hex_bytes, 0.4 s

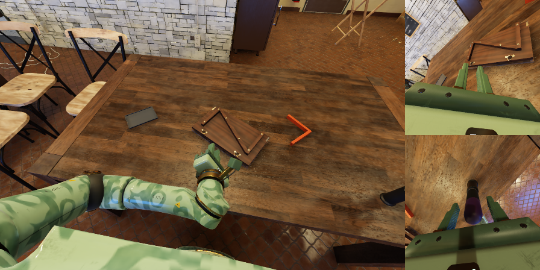R 681 451 188, 0 100 0, 58 0 -82, 62. L 38 468 295, 12 36 93, 57 74 -36, 20. Base. Camera 1393, 0 79 61, 100 0 0

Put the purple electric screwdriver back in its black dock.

7F97FF534800800800703800800800800800800D20800800800
